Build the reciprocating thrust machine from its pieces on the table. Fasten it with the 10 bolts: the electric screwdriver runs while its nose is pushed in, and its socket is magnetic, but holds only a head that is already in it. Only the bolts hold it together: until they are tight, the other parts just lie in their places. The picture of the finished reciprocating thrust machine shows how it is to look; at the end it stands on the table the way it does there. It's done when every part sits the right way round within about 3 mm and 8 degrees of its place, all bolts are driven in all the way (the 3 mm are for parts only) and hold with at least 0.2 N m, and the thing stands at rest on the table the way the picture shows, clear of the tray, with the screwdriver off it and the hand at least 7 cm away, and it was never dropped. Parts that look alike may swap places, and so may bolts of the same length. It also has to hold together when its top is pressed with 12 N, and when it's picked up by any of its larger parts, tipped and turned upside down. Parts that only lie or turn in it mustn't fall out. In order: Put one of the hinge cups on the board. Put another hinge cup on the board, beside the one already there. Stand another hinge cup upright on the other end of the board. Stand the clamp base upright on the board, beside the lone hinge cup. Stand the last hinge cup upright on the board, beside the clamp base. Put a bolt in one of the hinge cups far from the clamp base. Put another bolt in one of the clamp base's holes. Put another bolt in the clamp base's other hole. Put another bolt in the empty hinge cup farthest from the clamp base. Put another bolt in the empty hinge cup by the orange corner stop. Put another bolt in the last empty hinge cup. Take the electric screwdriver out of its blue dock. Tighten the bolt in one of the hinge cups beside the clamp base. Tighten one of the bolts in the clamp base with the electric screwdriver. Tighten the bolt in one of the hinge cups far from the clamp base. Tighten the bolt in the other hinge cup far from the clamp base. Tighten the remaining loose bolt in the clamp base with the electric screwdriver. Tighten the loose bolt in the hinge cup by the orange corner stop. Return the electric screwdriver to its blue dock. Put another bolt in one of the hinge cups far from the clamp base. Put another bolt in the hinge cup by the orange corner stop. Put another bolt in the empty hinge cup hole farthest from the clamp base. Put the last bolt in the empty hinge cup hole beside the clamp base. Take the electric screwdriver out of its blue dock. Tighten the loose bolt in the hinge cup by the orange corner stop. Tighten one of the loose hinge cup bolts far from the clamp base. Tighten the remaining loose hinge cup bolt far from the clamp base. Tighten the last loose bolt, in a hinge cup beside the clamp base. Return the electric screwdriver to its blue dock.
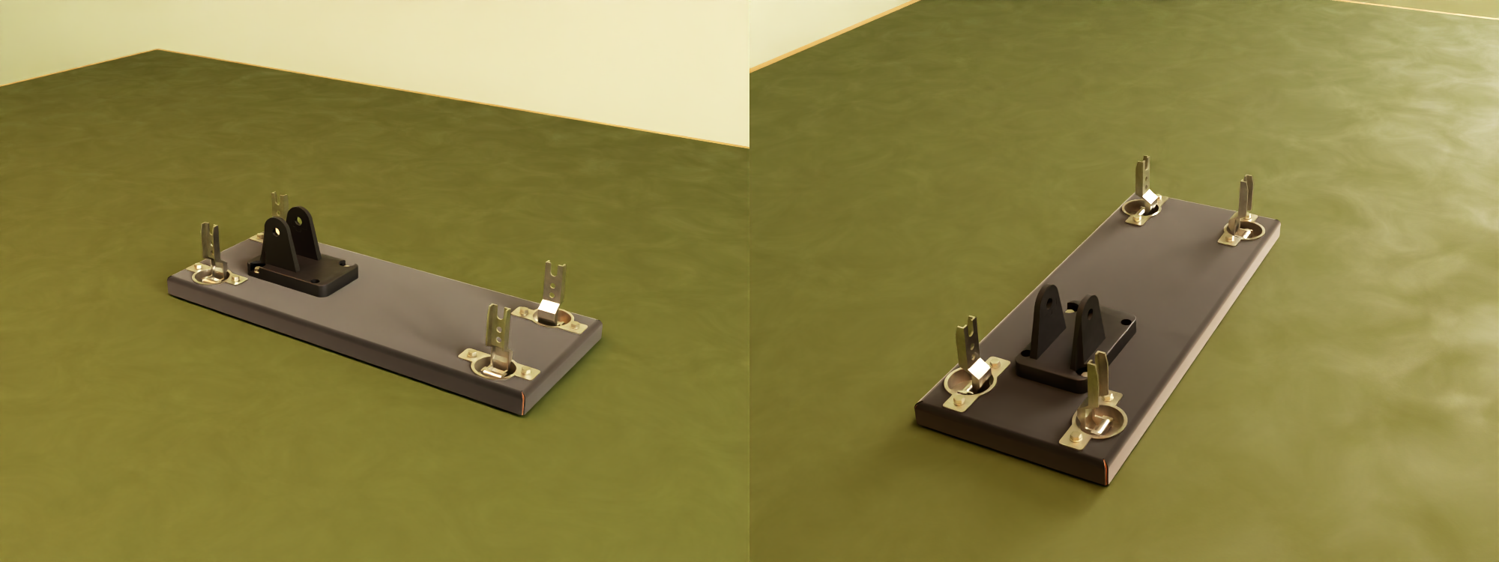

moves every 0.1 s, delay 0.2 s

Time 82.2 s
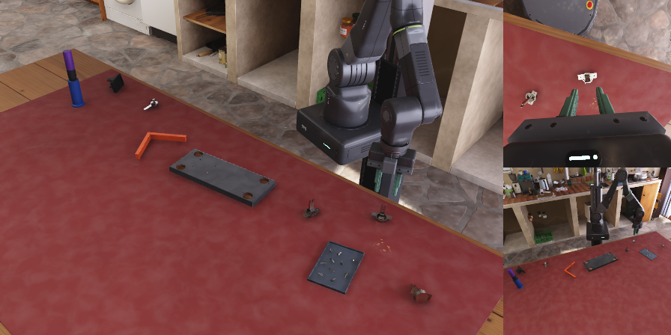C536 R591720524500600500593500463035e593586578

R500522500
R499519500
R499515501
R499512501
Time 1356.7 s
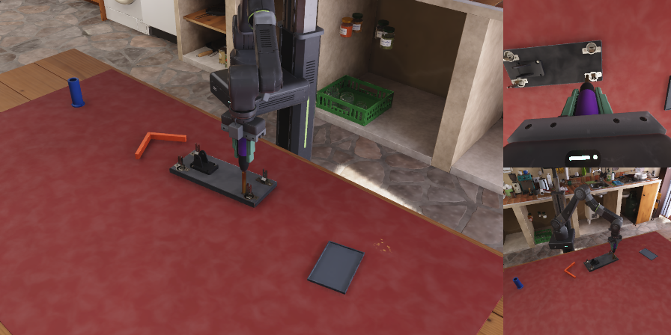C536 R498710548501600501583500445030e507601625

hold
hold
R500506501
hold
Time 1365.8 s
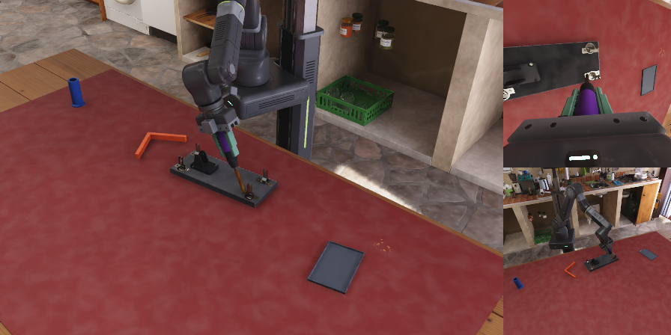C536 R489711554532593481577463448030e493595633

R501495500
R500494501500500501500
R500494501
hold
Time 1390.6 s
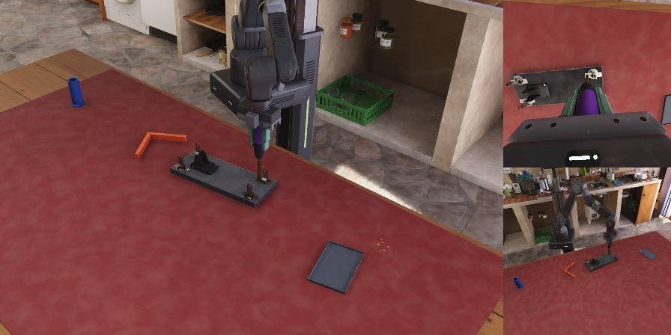C536 R508710564501600502583500444030e512594635

R492499506494500492500
R490501507493500490500
R488502508492500489500
R488503508492501488500
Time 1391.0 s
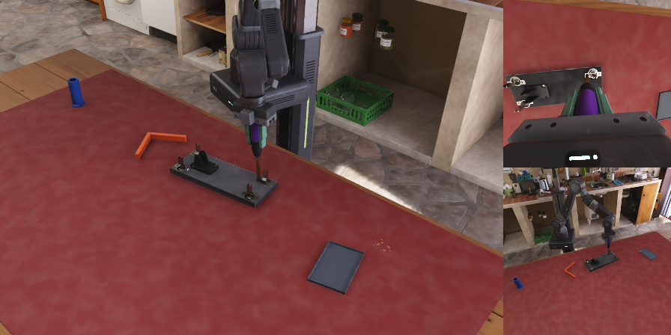C536 R505709566511599495583488445030e507590639

R488504508492501489500
R490503507493500490500
R492503505495500493500
R496501503497500497500
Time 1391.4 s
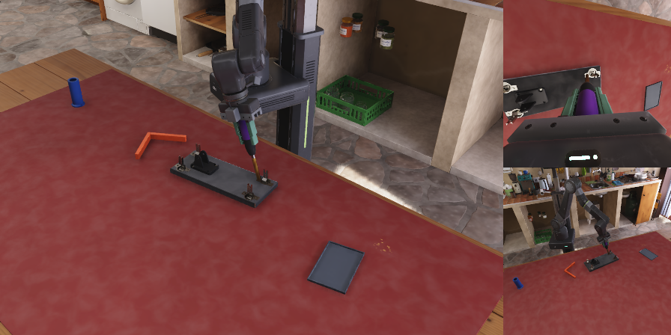C536 R501710569526595484579469447030e501588642

R499499501499500500500
R501497500501500502500
R502495499502500503500
R503495500501500503500
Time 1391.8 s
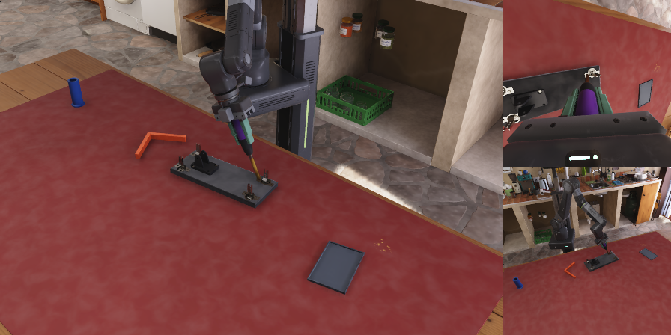C536 R499711570533592480577462449030e498588642

R502496500
R501495500500500501500
R500494500
R500494501
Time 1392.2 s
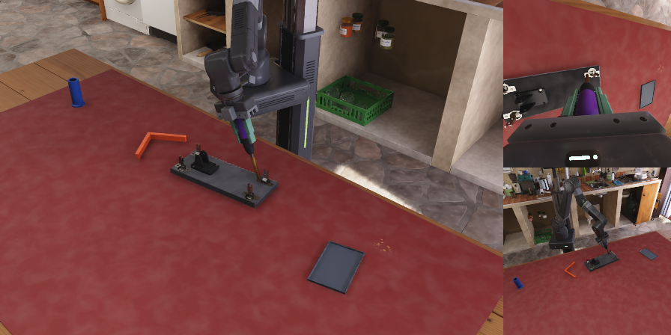C536 R500710569529594482578466448030e500588643

hold
hold
hold
hold
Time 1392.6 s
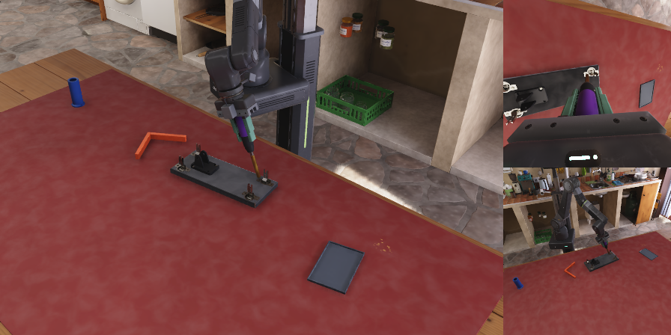C536 R500708569529594482578466448030e500587644

hold
hold
hold
hold
hold
hold
R500498501
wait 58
R499495502
R497490503501500500500
R494483505
R491479506500500501500
R483479510501500503500
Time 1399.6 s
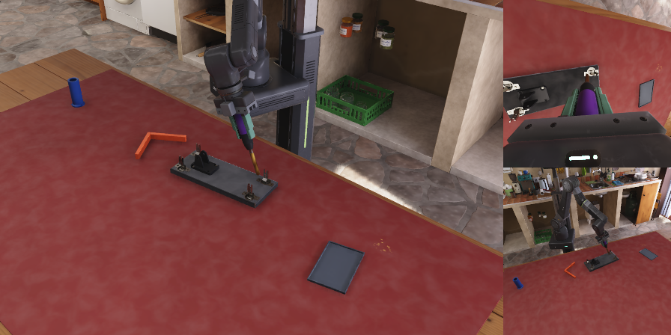C536 R499705570529594483578467447030e500586645

R475482515503500505500
R468488520505500507500
R462493523506500509500
R458496525507500511500
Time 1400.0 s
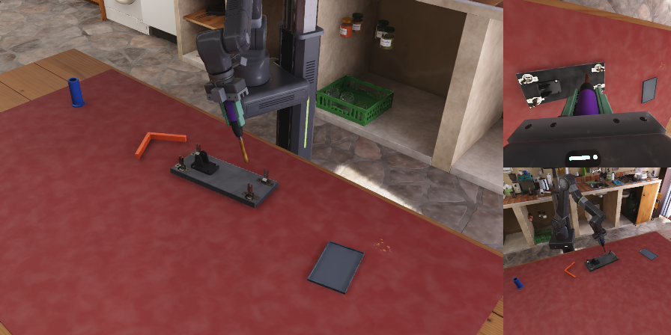C536 R490697575524596486580473447030e498583652

R457498526507501511500
R461502523506501510500
R467505520505500509500
R477509515504499506500
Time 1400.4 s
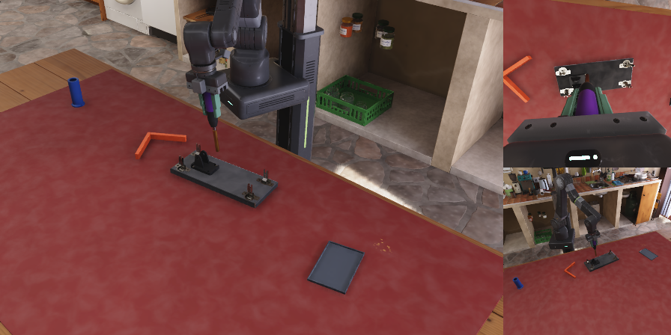C536 R472696585509600496582490444030e495581656

R486512509503500504500
R494512505
R498508502
hold
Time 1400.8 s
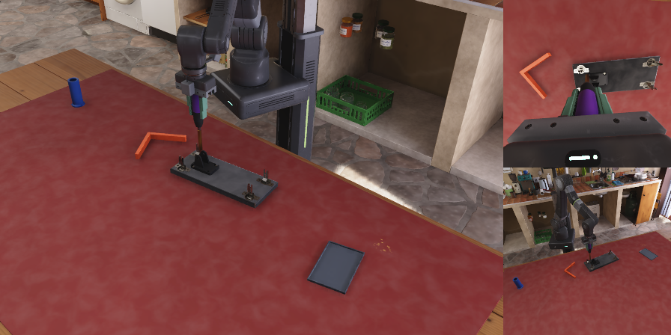C536 R464701590501600501583500444030e493582654

R500500501
hold
hold
hold
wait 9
